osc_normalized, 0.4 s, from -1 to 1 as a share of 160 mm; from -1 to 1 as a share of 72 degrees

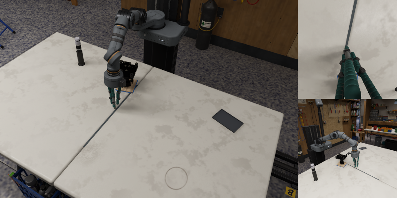R 710 70 49, 11 3 -99, 79 -61 7, 21. Base. Camera 1547 648 1098, -65 -29 -71, -44 90 4

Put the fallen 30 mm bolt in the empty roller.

[0.006, -0.003, -0.037, 0.000, 0.000, 0.000, 0.67, 0.000, 0.000, 0.000]
